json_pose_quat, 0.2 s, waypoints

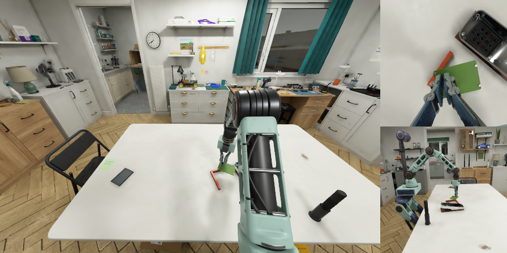R 564 -64 100, 0 1 -100, -42 -91 -1, 5. Base. Head 1 33. Camera 9 136 726, 84 1 -54, 1 -100 0
{"arm": {"position": [0.564, -0.064, 0.100], "rotation": [0.005, -0.976, 0.217, 0.003], "gripper": 0.005}, "base": [0.000, 0.000, 0.000], "head": [0.015, 0.574]}

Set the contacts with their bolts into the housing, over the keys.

{"arm": {"position": [0.573, -0.116, 0.103], "rotation": [0.003, -0.932, 0.363, 0.002], "gripper": 0.000}, "head": [0.015, 0.573]}
